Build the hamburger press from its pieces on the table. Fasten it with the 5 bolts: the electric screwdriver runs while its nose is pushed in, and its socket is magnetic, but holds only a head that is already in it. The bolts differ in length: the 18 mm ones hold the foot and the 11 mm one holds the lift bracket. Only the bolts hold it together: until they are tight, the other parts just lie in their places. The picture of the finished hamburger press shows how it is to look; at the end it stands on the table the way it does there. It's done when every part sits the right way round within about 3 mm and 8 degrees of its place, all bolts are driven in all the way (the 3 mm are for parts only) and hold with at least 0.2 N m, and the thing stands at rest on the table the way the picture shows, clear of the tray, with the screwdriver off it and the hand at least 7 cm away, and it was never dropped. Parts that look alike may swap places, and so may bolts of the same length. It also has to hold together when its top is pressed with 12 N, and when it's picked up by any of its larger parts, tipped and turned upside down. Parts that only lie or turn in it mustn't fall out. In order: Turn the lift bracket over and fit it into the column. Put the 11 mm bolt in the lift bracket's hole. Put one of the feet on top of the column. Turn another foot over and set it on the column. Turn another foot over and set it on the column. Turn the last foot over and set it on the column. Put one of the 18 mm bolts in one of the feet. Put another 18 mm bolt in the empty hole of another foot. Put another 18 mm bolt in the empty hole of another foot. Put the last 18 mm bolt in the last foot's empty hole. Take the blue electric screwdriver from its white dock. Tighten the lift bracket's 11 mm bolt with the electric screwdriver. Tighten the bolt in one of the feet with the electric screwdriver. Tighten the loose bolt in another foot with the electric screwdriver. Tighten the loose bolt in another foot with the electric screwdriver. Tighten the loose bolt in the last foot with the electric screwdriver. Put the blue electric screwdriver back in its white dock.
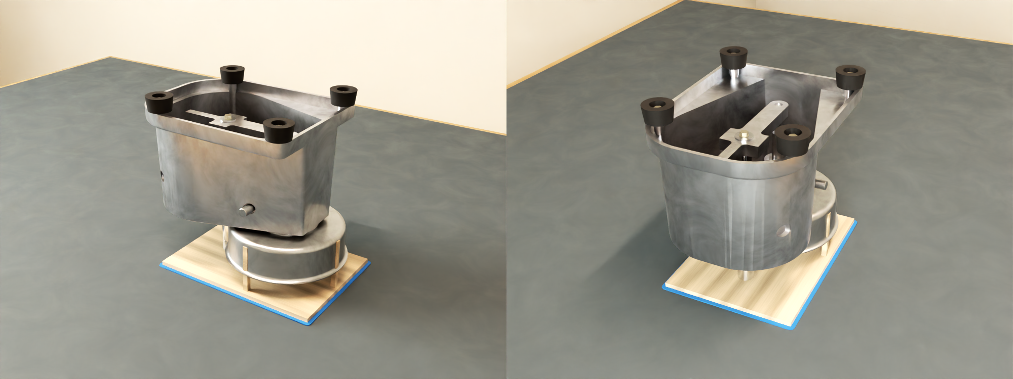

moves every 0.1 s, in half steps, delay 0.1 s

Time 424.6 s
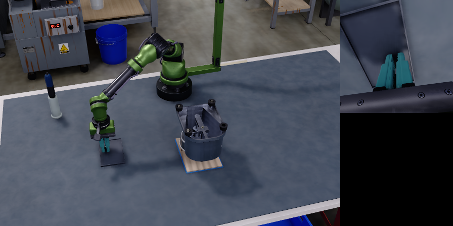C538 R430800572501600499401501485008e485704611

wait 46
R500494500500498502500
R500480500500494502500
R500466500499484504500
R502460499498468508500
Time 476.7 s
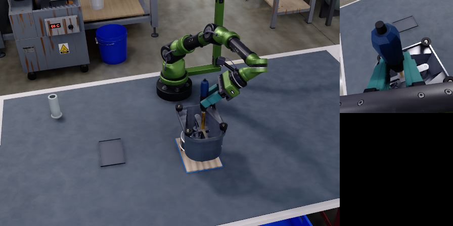C538 R524728554422563500500500600027e540701626

hold
hold
hold
Re508506502
hold
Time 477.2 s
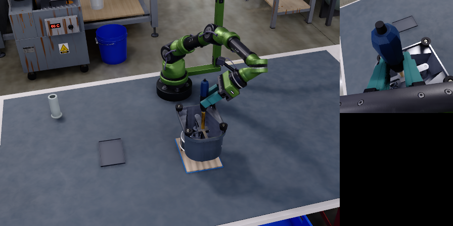C538 R524728555422563501501500600027e540701626

hold
hold
hold
hold
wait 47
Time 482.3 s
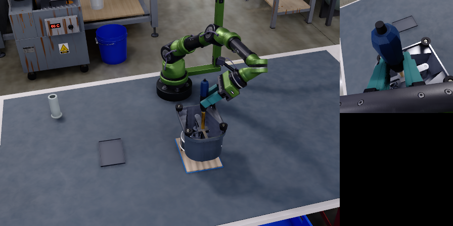C538 R524728555422563501501500600027e541702626

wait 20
R500498498
R500484498
R499468498500498500500
R497446497500494500500
R482442489500488500500
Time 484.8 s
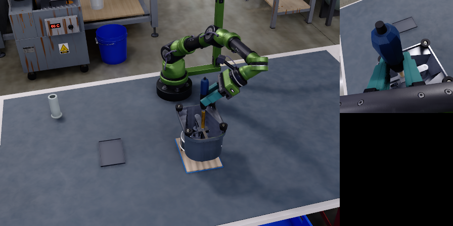C538 R524725554422563501500499600027e541703625

R459442474498480500500
R445454464498474500500
R444472461500474502500
R457492467500480502500
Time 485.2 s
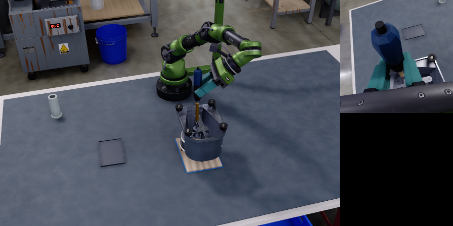C538 R517713549423564490487500599027e536698626

R472506479498486500500
R488510489500492500500
R497506497500496500500
hold
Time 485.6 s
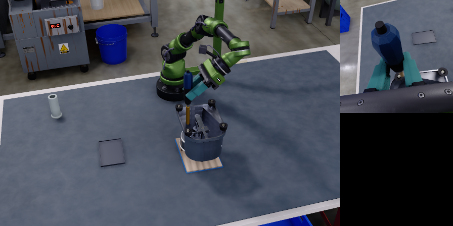C538 R510713544425563481475500597027e532693628

hold
hold
hold
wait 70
R501500496
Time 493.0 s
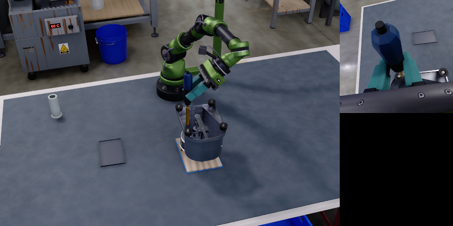C538 R510714544425563481475500597027e532692629

R501506486
R502510482
R501512486
R501510494
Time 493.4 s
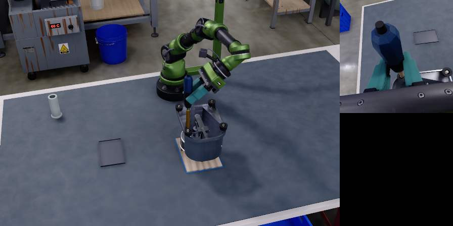C538 R510715542425563481475500597027e532695626

R500508498
R500504500
R502504500
R502504500
